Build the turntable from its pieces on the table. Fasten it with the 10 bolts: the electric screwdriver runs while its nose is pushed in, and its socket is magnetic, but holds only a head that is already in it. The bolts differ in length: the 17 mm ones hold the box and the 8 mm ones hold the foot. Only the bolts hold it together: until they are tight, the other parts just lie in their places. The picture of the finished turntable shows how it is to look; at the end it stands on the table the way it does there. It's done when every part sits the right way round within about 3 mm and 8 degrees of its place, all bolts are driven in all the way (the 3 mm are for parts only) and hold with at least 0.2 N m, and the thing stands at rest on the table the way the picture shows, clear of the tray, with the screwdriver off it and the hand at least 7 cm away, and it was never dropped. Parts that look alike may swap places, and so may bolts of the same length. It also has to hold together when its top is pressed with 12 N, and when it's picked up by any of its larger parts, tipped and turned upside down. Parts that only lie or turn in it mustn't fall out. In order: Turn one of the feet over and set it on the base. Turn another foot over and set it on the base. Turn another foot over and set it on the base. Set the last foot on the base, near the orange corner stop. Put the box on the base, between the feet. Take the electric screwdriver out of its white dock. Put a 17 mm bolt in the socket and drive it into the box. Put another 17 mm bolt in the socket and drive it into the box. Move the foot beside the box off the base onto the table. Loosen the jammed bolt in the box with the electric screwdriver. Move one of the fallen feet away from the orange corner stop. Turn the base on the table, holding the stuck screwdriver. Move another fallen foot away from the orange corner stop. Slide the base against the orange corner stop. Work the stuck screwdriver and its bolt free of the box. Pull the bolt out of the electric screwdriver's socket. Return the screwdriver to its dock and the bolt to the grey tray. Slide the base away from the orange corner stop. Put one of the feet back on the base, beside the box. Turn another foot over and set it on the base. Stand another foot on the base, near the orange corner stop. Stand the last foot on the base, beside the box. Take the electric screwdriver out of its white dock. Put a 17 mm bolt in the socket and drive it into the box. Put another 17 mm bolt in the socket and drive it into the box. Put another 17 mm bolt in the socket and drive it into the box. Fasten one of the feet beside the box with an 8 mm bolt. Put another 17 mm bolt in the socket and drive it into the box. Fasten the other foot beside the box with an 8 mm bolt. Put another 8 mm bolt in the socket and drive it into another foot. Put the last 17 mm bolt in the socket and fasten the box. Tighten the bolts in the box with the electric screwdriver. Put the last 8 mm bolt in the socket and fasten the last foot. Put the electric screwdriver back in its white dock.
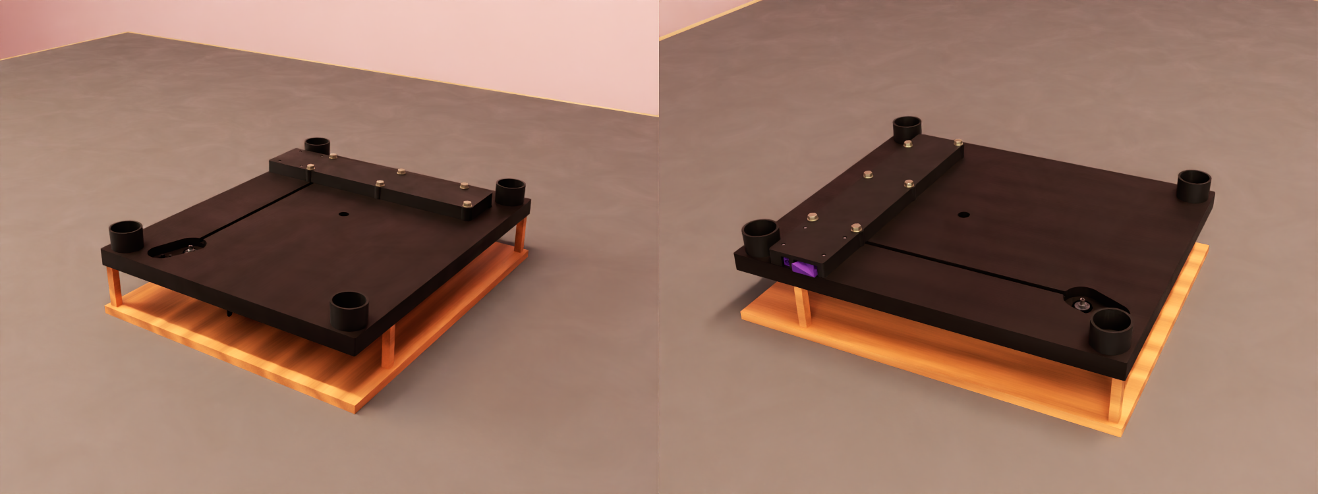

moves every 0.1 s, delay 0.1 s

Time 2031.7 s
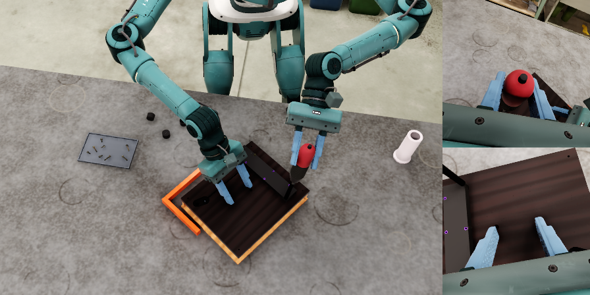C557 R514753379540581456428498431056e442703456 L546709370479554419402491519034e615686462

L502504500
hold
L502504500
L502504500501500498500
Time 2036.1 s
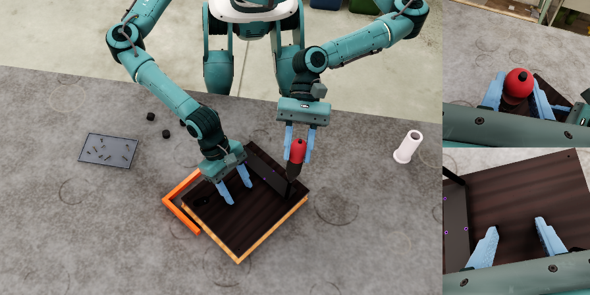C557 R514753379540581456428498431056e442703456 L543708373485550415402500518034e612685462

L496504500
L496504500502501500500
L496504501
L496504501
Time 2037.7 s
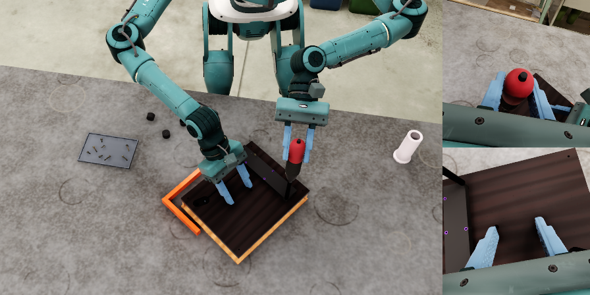C557 R514753379540581456428498431056e442703456 L542708373486550415401501517034e612685461

hold
hold
hold
hold
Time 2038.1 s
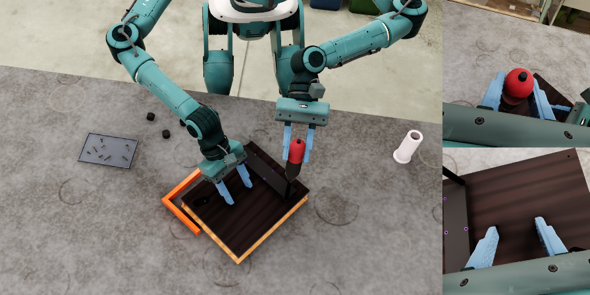C557 R514753379540581456428498431056e442703456 L542708373485550415402501518034e612685461

hold
hold
L497504500503501501500
hold
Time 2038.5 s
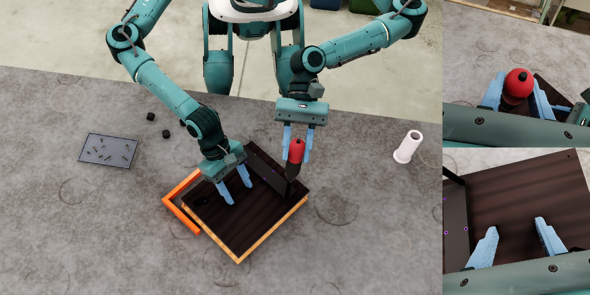C557 R514753379540581456428498431056e442703456 L542708373486550415402502517034e612685461

hold
L498504499503500500500
L499503497
L500502496503500500500
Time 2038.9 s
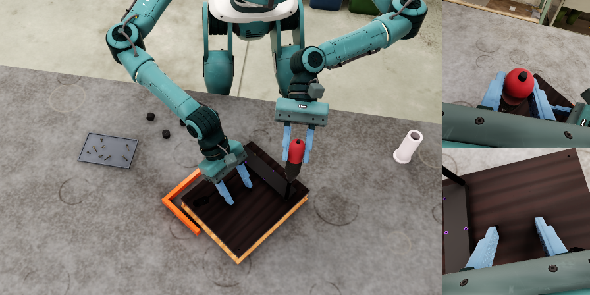C557 R514753379540581456428498431056e442703456 L542708373486551415402502517034e611685461

L500503496
R500519500 L500502497
L499503499502500499516
L499503499
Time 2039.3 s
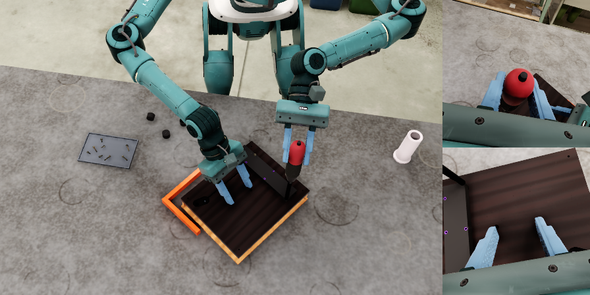C557 R514753379540581456428498431056e442703456 L542708372486552416401501517033e611685461

hold
hold
hold
hold
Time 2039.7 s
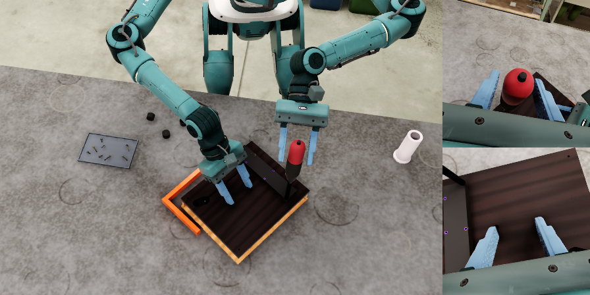C557 R514753379540581456428498431056e442703456 L542708372486552416402502518050e610685461

L500502496
L499503493
L499503491
L498503490
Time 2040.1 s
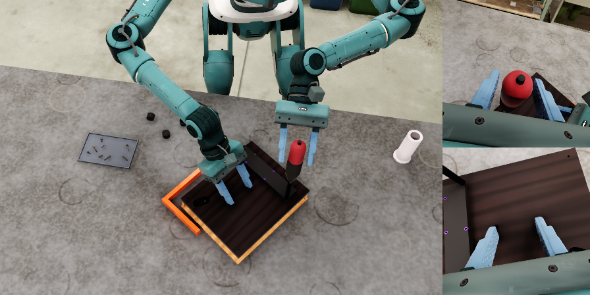C557 R514753379540581456428498431056e442703456 L542708371486553416402502518050e610685461

L499503491
hold
L500502497
L500502498501500500460
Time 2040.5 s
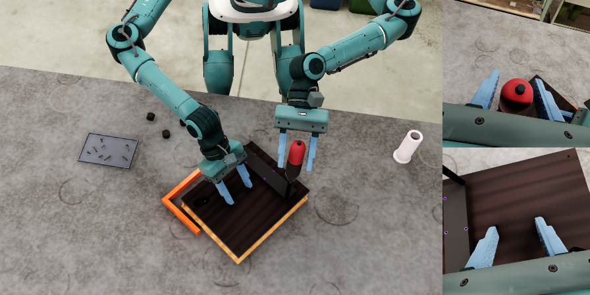C557 R514753379540581456428498431056e442703456 L542709369486553416402502518050e608685460

hold
L500502498500500500500
hold
hold
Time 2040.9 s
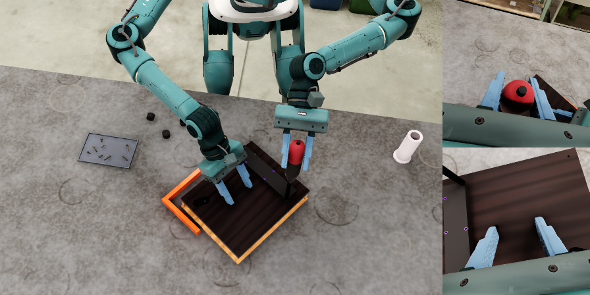C557 R514753379540581456428498431056e442703456 L541709368486552416402502518034e608685460

hold
hold
hold
hold
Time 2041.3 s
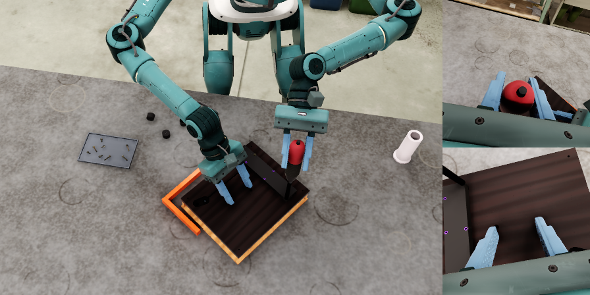C557 R514753379540581456428498431056e442703456 L541708368486551415402502518034e608685460

hold
hold
hold
hold
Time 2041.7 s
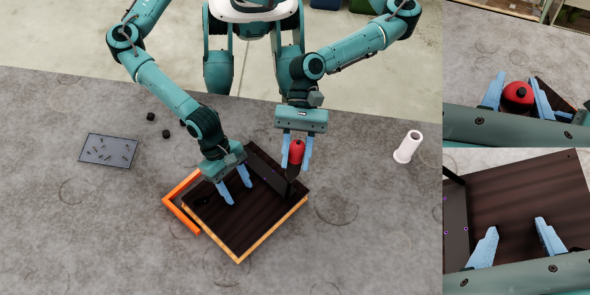C557 R514753379540581456428498431056e442703456 L541708368486551415402502518034e608685460

hold
hold
L500503499
hold
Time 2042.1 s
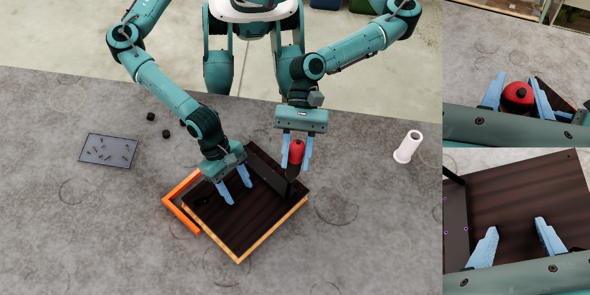C557 R514753379540581456428498431056e442703456 L541708368486551415402502518034e608685460

hold
hold
L501504499
L500503499
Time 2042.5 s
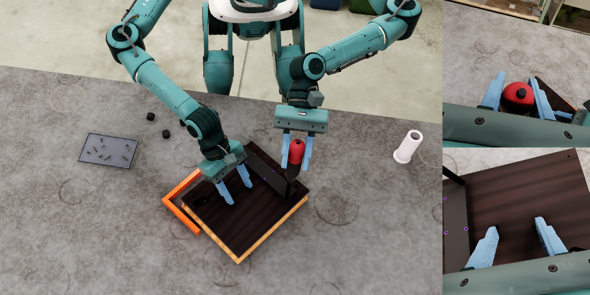C557 R514753379540581456428498431056e442703456 L541708368486551415402502518034e608685460

hold
L500503499
hold
hold
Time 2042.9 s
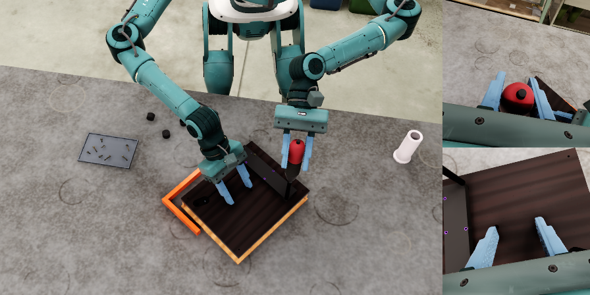C557 R514753379540581456428498431056e442703456 L541708368486551415402502518033e608685460

hold
hold
hold
L500504499
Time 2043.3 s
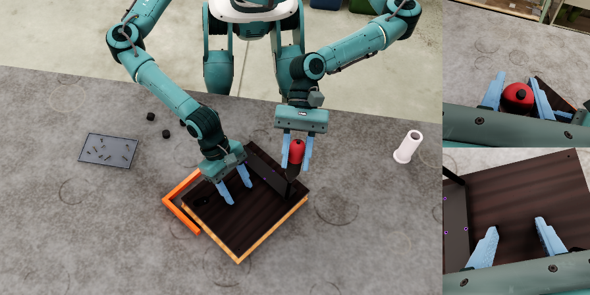C557 R514753379540581456428498431056e442703456 L541708368486551415402502518034e608685460

L500503499
hold
L500503499
L498503499501500499500
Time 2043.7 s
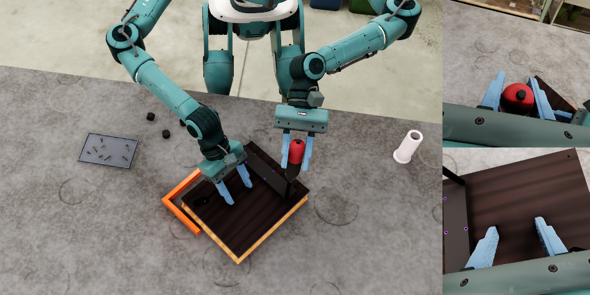C557 R514753379540581456428498431056e442703456 L541708368486552416402502518034e608685460

L496503499502500498500
L494504499502500498500
L494503499501500498500
L493502499
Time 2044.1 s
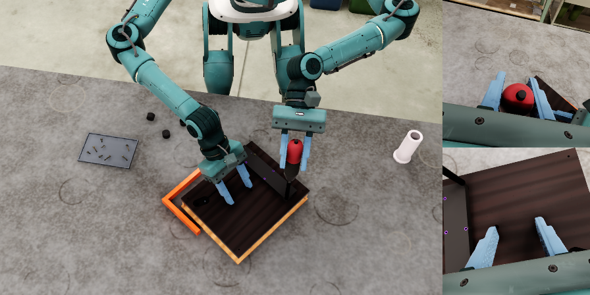C557 R514753379540581456428498431056e442703456 L540708368487552416402504518034e606685460

L493502499501500499500
L493502499
L495502498
L495502498501501501500
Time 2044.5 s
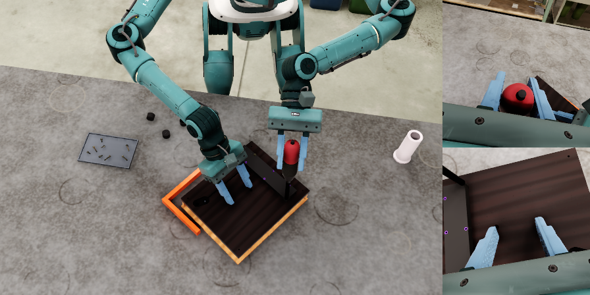C557 R514753379539581456428498431056e442703456 L539708368489552415402507517034e603684460

L495503498
L495503499501500501500
hold
hold
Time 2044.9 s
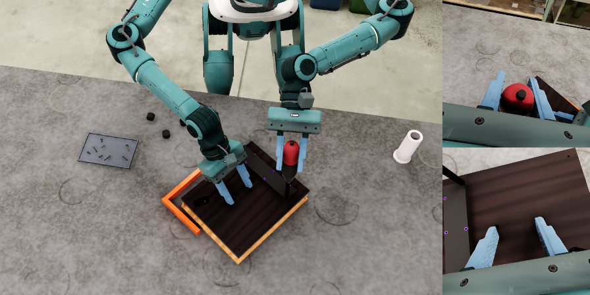C557 R514753379540581456428498431056e442703456 L539708367490552415402508517034e603684459

L495503499502501501500
L495503499
L495503499
hold
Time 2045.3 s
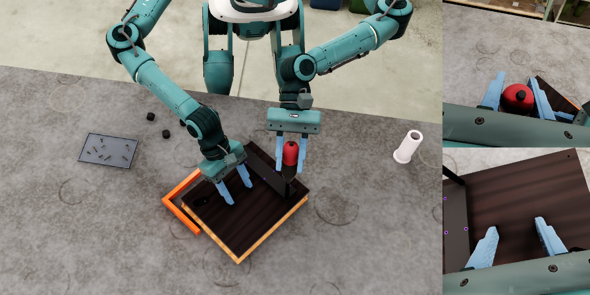C557 R514753379540581456428498431056e442703456 L538708367490553416402509517033e602684459

L495504498501500501500
hold
L496503499
hold
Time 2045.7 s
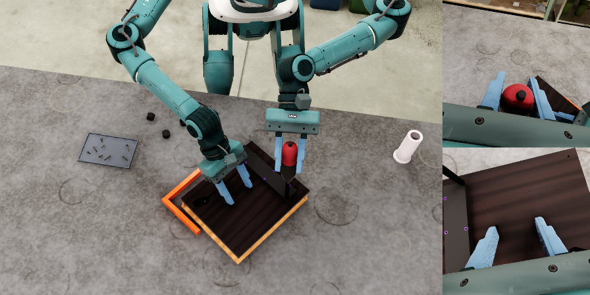C557 R514753379540581456428498431056e442703456 L538708367490553416402510517034e601684459

L496503499
hold
hold
hold
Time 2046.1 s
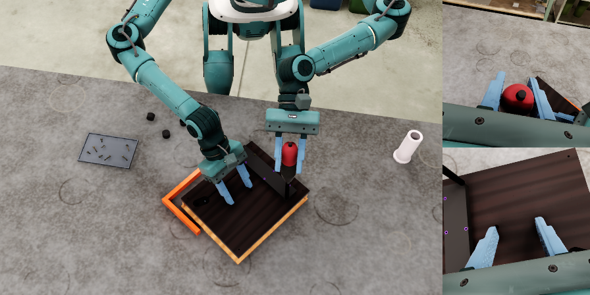C557 R514753379540581456428498431056e442703456 L538708366490553416402510517034e601684459

hold
hold
hold
hold
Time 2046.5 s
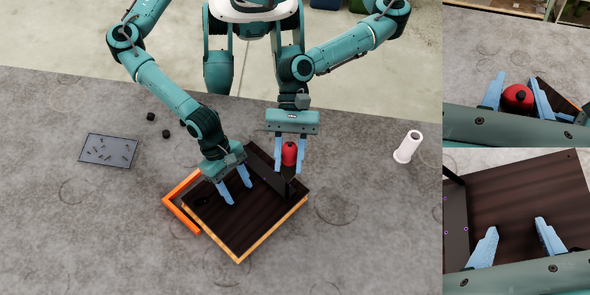C557 R514753379540581456428498431056e442703456 L538708366490553416402510517034e601684459

hold
hold
hold
hold
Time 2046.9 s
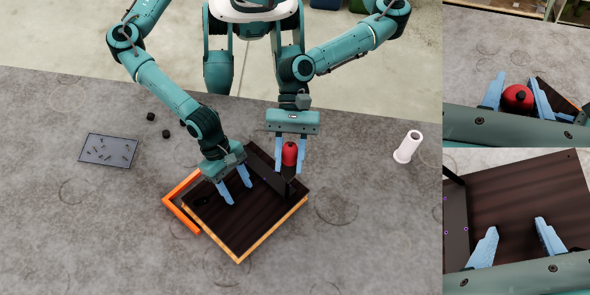C557 R514753379540581456428498431056e442703456 L538708366490553416402509517034e601684459

hold
L496503500503501502500
L496503500
L496504500
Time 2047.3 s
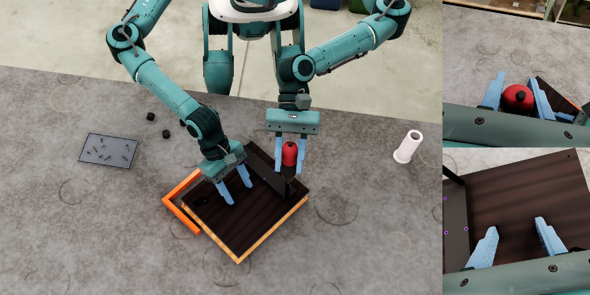C557 R514753379540581456428498431056e442703456 L538708366490554416402510518034e601684459

L496503500
hold
hold
L496503499502500502500
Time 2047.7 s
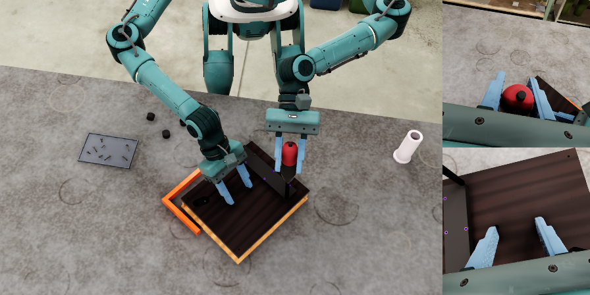C557 R514753379540581456428498431056e442703456 L538708366490553416402510518034e601684459

L496503497503500501500
L495503495503500501500
L496504494504500501500
L495503494504500501500
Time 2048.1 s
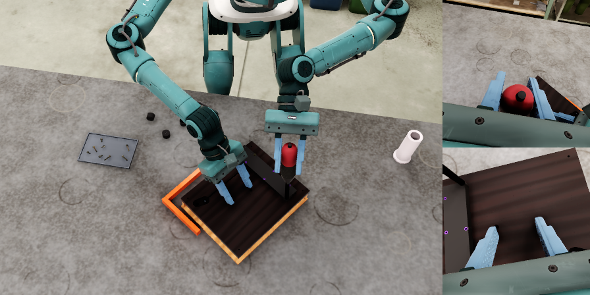C557 R514753379540581456428498431056e442703456 L537708365491555417402510518034e599683459

L495503494504500501500
L496502495503500501500
L497503496502500501500
L497502496
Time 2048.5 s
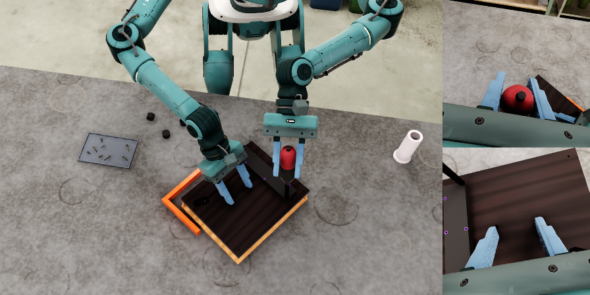C557 R514753379540581456428498431056e442703456 L537709364492558419402511518034e596683459

hold
L497502497501500501500
L496502497
hold
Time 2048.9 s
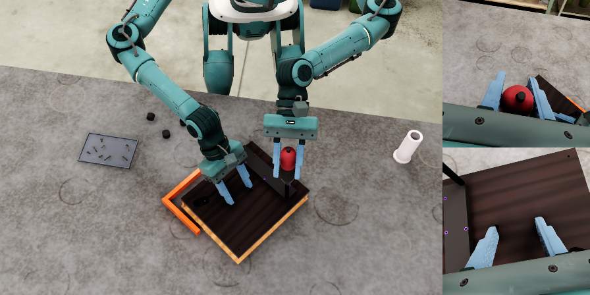C557 R514753379540581456428498431056e442703456 L537709363492559419402511518034e595683459

L497502497501500502500
L497503496
L497502496501500501500
L498502497
